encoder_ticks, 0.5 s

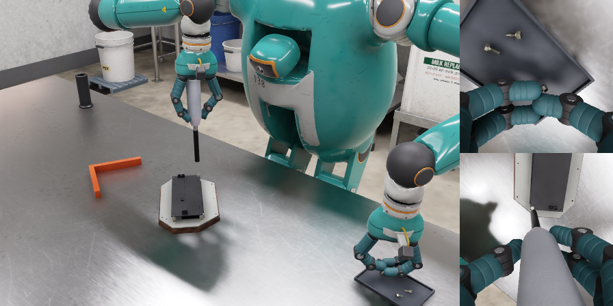R joints 89 45 -60 125 86 -101 132, 351 -67 191, 5 -3 -100, 82 -57 6, 18, tips 0 -17 143, 12 19 145, -12 16 145. L joints 37 88 -46 110 -95 68 -24, 356 409 15, -6 -7 -100, 57 -82 2, 0, tips 0 5 128, 12 -4 130, -12 -4 130. Torso joints 458. Base. Camera 1029 642 608, -66 -59 -47, -66 75 -1
3061,2561,1360,3474,3032,897,3555,18,0,-17,143,12,19,145,-12,16,145,2464,3044,1525,3295,966,2817,1773,0,0,5,128,12,-4,130,-12,-4,130,458,0,0,2048

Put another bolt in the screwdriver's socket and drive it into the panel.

3062,2561,1361,3474,3033,897,3555,4,0,9,129,12,-7,134,-12,-3,137,2468,3060,1535,3303,985,2825,1770,0,0,4,127,12,-4,129,-12,-3,129,458,0,0,2048
